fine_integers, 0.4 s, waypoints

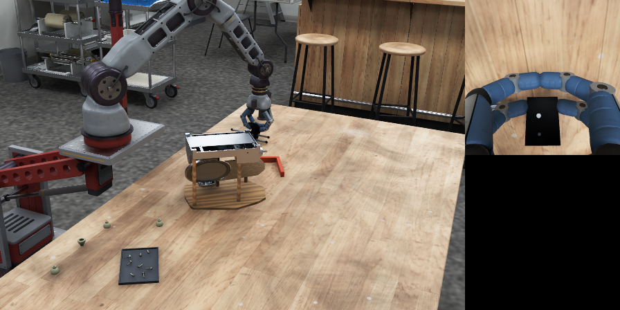R 658 484 34, 0 0 -100, 100 -10 0, 0, tips 18 -8 130, 18 3 130, -18 24 130, -18 -25 130. Base. Camera 1390 -1455 825, -36 84 -40, 91 41 2
65789,48417,3442,23234,21102,14,0,1842,-770,13016,1842,340,12980,-1842,2399,13006,-1842,-2528,13019,0,0,0

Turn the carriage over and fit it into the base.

65637,46297,4926,23201,21232,-10,44,1842,-249,12709,1842,-481,12500,-1842,1485,12661,-1842,-1643,12680,-6,29,1
